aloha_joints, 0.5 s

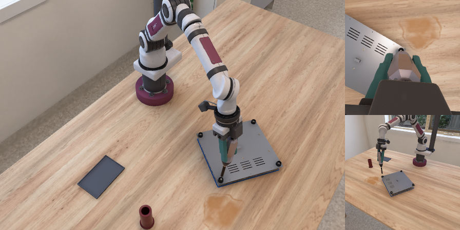R joints 25 34 78 -13 64 -34, 479 -203 211, 24 -4 -97, -17 -99 0, 33. Camera 638 -694 986, -39 50 -77, 78 62 1
[0.429, 0.585, 1.370, -0.229, 1.110, -0.596, 0.41]

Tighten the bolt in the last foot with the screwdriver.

[0.426, 0.600, 1.397, -0.211, 1.059, -0.581, 0.00]
